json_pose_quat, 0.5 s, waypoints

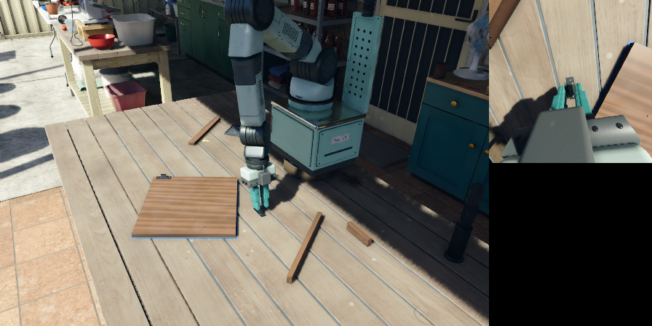R 303 142 34, 0 17 -98, 100 0 0, 20. Camera 830 963 729, -43 -75 -49, -87 50 0
{"arm": {"position": [0.303, 0.142, 0.034], "rotation": [0.061, -0.706, -0.703, -0.062], "gripper": 0.020}}

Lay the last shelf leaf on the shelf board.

{"arm": {"position": [0.302, 0.141, 0.020]}}
